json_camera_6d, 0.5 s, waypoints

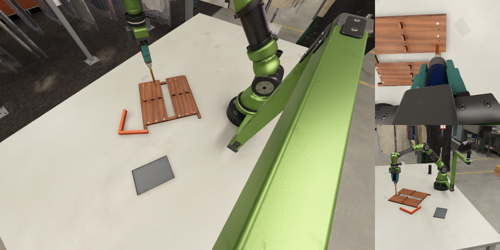R -187 -314 568, -2 49 87, -40 -80 45, 34. Camera 528, 0 -48 -88
{"arm": {"position": [-0.187, -0.314, 0.568], "rotation": [-0.917, 0.340, -0.210, -0.399, -0.800, 0.447], "gripper": 0.034}}

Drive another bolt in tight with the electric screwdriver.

{"arm": {"position": [-0.187, -0.316, 0.567], "rotation": [-0.916, 0.340, -0.211, -0.400, -0.801, 0.446], "gripper": 0.001}}
